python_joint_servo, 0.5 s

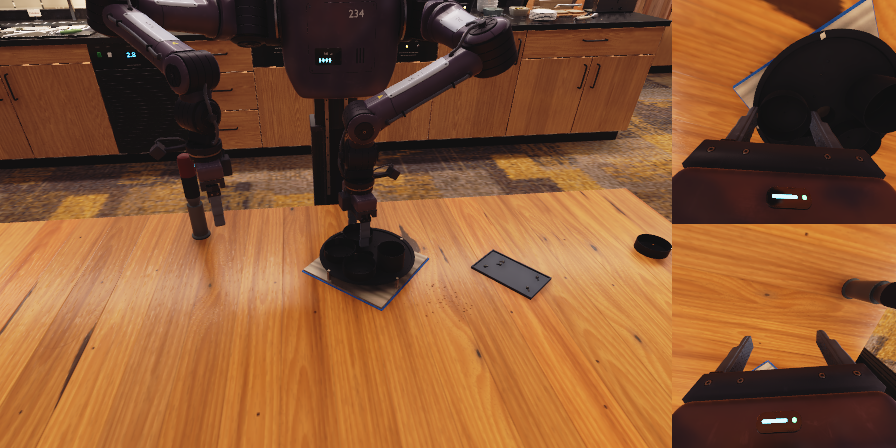R joints 114 62 -125 113 -73 5 32, 427 -302 932, 0 0 -100, -96 -27 0, 92. L joints 89 11 -118 101 -62 -6 101, 377 13 812, 0 0 -100, 98 22 0, 72. Torso joints 743. Base. Camera 1248 -107 1420, -83 6 -55, 8 100 -1
right.servo_j([1.991, 1.080, -2.185, 1.968, -1.275, 0.084, 0.564])
right.gripper.move(0.092)
left.servo_j([1.556, 0.200, -2.060, 1.758, -1.091, -0.103, 1.757])
left.gripper.move(0.072)
torso.move(0.743)
base.move(0.000, 0.000, 0.000)

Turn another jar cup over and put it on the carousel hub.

right.servo_j([1.992, 1.080, -2.185, 1.967, -1.276, 0.086, 0.563])
left.servo_j([1.549, 0.200, -2.067, 1.753, -1.082, -0.109, 1.751])
left.gripper.move(0.086)
